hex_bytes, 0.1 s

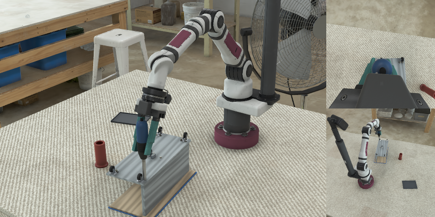R -82 658 1195, -25 90 -35, -82 0 58, 32. Camera 887, -1 41 91, 100 3 0

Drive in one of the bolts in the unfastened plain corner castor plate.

8027F77F8800800800FEE
